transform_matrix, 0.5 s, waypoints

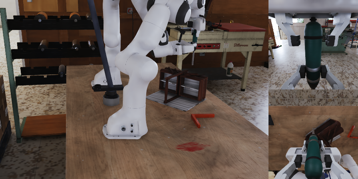R 564 118 397, 1 0 -100, 0 -100 0, 48. L 556 118 333, 99 0 17, 0 -100 0, 31. Camera -231 -1581 674, 22 91 -34, 98 -22 3
right matrix: 1.000 -0.001 0.009 0.564 -0.001 -1.000 -0.001 0.118 0.009 0.001 -1.000 0.397; gripper: 0.048
left matrix: -0.172 0.003 0.985 0.556 0.000 -1.000 0.003 0.118 0.985 0.000 0.172 0.333; gripper: 0.031

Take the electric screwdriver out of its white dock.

right matrix: 1.000 -0.005 0.011 0.564 -0.005 -1.000 0.001 0.118 0.011 -0.001 -1.000 0.393
left matrix: -0.179 0.015 0.984 0.556 0.001 -1.000 0.015 0.118 0.984 0.003 0.179 0.333; gripper: 0.000
